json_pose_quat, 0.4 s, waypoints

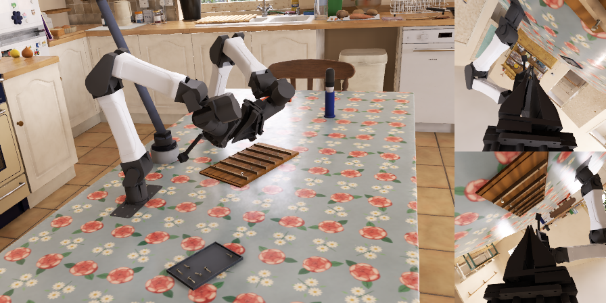R 287 -150 891, 10 84 -54, -83 37 42, 2. L 304 -113 897, -49 -85 -20, 83 -37 -43, 12. Camera 767 -1321 1389, -34 86 -38, 94 34 -7
{"right": {"position": [0.287, -0.150, 0.891], "rotation": [0.265, -0.391, 0.786, 0.400], "gripper": 0.002}, "left": {"position": [0.304, -0.113, 0.897], "rotation": [0.187, 0.566, 0.529, -0.604], "gripper": 0.012}}

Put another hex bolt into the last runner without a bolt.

{"right": {"gripper": 0.000}, "left": {"position": [0.300, -0.124, 0.899], "rotation": [0.185, 0.566, 0.527, -0.607]}}
